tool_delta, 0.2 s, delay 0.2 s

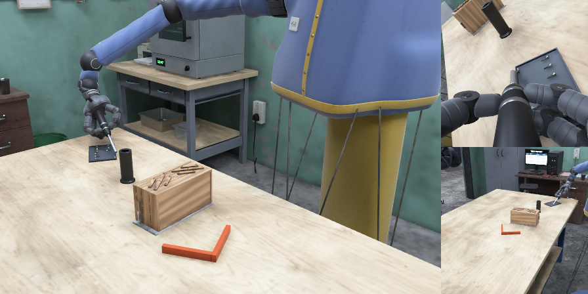R -423 526 1495, 44 49 -76, -83 54 -14, 17, tips 0 -24 158, 15 18 159, -15 12 160. Base. Camera 593, 0 37 93, 100 0 0

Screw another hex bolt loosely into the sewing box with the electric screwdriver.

R496503500503504504485t500512494i500487493m500493496
